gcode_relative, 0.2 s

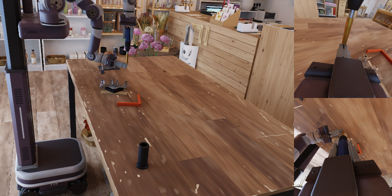R 501 -70 1072, 1 1 -100, 87 -50 0, 34. L 492 -66 885, 84 -50 -20, -51 -86 0, 3. Base. Camera -26 -1707 1426, 35 84 -40, 93 -36 7

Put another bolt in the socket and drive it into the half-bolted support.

T1 G91 G1 X0.0 Y0.0 Z0.0 A0.0 B0.0 C0.0 S24.1
T2 G91 G1 X0.0 Y0.0 Z0.0 A0.0 B0.0 C0.0 S0.1
